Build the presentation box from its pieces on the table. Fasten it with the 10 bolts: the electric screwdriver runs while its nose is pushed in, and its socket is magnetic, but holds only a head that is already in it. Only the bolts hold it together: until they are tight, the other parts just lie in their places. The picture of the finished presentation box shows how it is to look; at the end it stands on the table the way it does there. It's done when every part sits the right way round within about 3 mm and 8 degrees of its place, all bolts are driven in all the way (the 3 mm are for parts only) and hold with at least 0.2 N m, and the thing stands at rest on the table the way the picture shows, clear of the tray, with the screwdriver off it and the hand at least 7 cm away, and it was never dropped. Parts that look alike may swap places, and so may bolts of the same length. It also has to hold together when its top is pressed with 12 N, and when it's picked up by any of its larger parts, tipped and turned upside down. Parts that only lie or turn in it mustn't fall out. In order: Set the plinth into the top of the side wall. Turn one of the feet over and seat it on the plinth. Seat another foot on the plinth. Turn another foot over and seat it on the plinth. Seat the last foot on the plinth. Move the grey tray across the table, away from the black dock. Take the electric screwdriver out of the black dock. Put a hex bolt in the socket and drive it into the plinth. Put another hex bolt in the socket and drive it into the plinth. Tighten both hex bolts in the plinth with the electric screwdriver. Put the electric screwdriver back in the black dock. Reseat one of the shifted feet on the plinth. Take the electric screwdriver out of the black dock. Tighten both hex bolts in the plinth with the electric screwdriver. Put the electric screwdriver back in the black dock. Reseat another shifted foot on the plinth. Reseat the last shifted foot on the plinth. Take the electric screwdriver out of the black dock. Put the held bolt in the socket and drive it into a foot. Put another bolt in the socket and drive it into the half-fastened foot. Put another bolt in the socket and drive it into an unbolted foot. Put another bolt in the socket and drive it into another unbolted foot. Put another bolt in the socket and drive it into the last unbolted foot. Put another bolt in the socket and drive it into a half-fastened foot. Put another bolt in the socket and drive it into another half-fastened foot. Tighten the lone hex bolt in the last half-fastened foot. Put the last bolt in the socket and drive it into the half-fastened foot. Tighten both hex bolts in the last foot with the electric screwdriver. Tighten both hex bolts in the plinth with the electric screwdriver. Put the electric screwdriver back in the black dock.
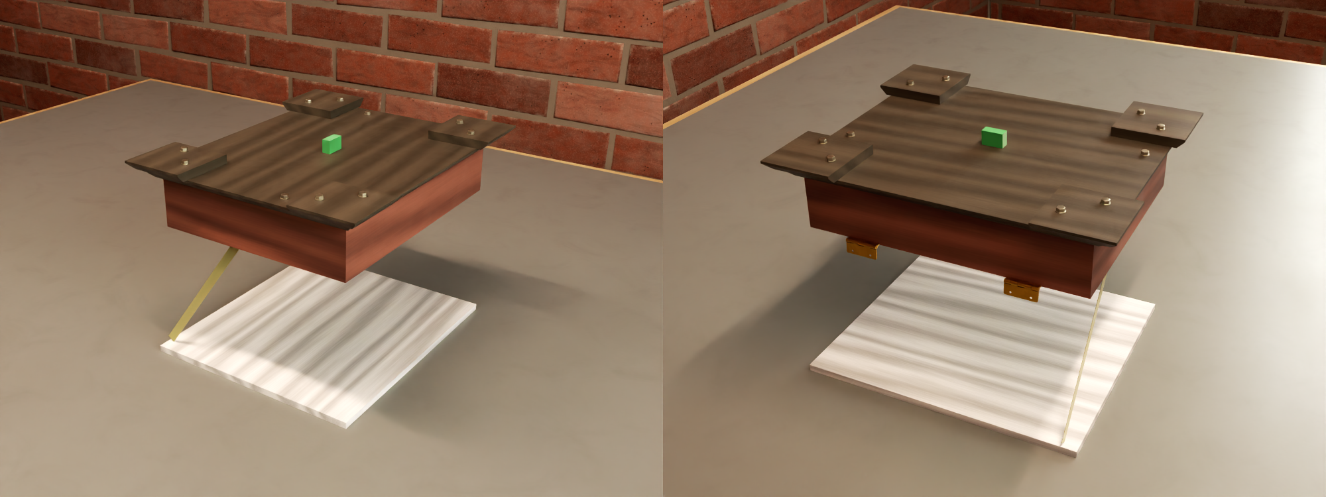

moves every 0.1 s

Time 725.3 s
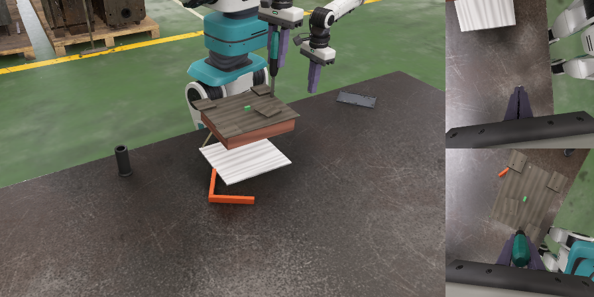C537 R541629529499600499430501571027e469553514 L581673568501600501452500588002e629595624

hold
R499502500501499500500
R499501500501484500500
R498502501501463500500 L500500500
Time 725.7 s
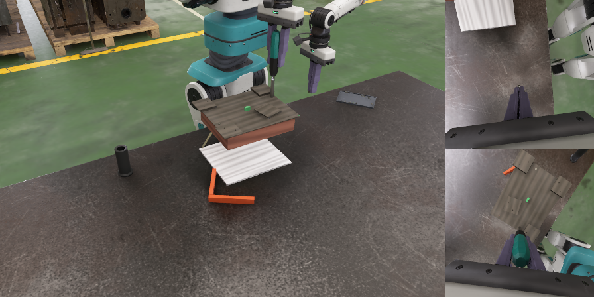C537 R540629529499600499418500557027e468553514 L581673568501600501452500588002e629595624

R497503501501451500500
R497503501501447500500e495510496
R497502500501447500500
R498502500501447500500
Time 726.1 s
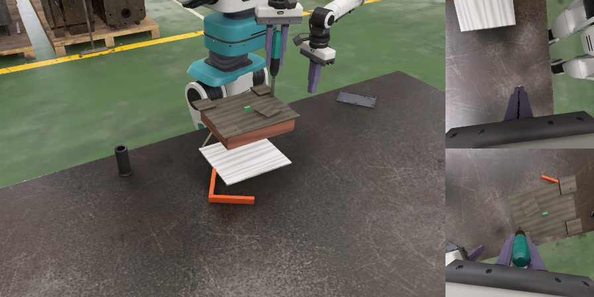C537 R539629529500600499402499482027e467557512 L581673568501600501452500588002e629595624

R498502499501447500500e496509497
R498503498501447500500
R498503498501447499500
R498503498501447499500e495509496
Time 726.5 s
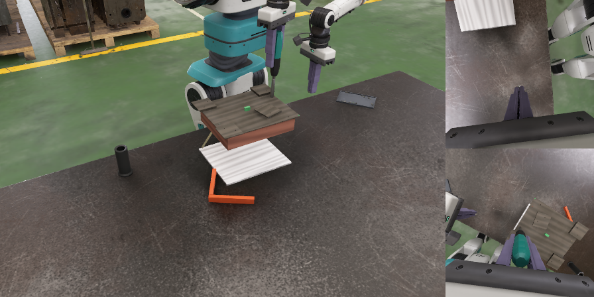C537 R538629528500600499445499417027e466561510 L581673568501600501452500588002e629595624

R499502497501446500500
R500503497501446500500
R501503497501447499500e497509498
R501502497501447499500
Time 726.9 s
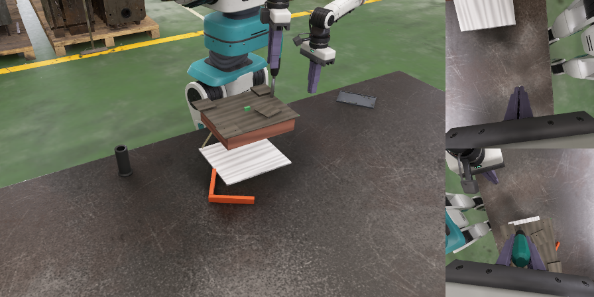C537 R538629527499600500523500403027e466564509 L581673568501600501452500588002e629595624

R502502498501447499500
R502502498501447499500e499507498
R502502499501447499500
R503503499501447499500
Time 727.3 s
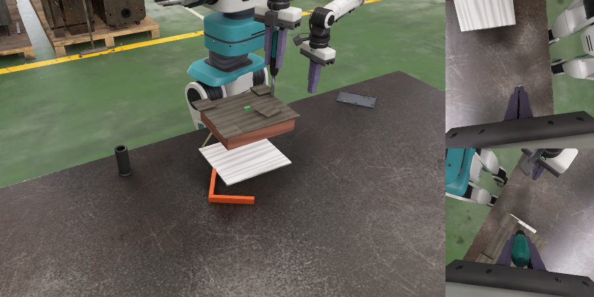C537 R539629526500600499586500448027e466567508 L581673568501600501452500588002e629595624

R503503500501447500500e502506498
R503503500501447500500
R503502500501447500500
R503502501501447500500e502506498
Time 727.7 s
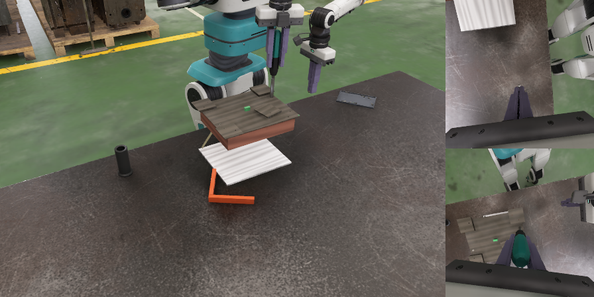C537 R540629526499600499597501526027e468569508 L581673568501600501452500588002e629595624

R503502502501447500500
R503503503501446500500
R502503503501446499500e501505499
R501502503501448499500
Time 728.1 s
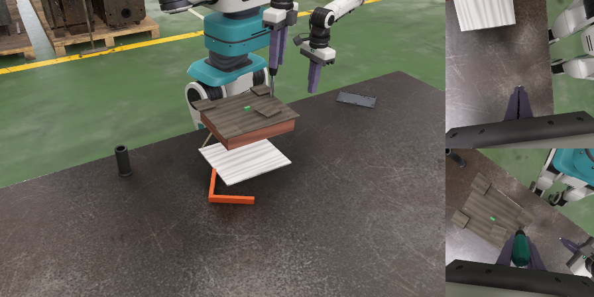C537 R541629527499600499548501588027e470571507 L581673568501600501452500588002e629595624

R501501503501463500500
R502500502501484500500
hold
hold
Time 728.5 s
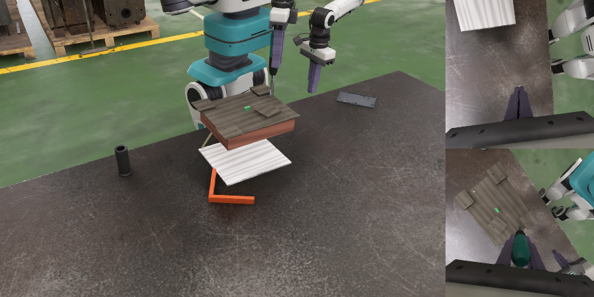C537 R541628527499600499526502596027e471572507 L581673568501600501452500588002e629595624

hold
hold
hold
hold
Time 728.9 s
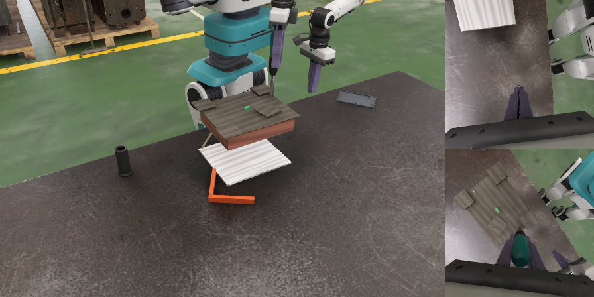C537 R541628527499600499526501596027e471572507 L581673568501600501452500588002e629595624

hold
hold
hold
hold
